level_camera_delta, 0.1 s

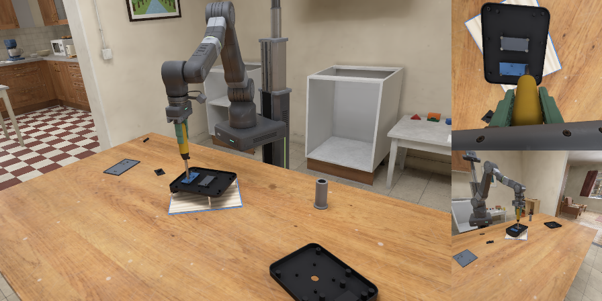R -180 387 1024, -2 100 1, -27 0 -96, 34. Base. Camera 630, -3 40 92, 100 8 0

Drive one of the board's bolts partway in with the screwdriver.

R501488500500500500466
